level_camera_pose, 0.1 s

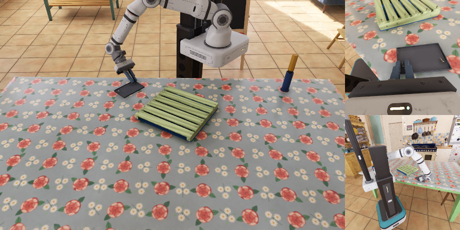R -227 890 1388, 55 62 -56, -72 0 -69, 12. Base. Camera 1672, 0 64 77, 100 0 0
R443722597555562444428500431012 B500500500

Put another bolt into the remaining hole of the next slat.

R442723596
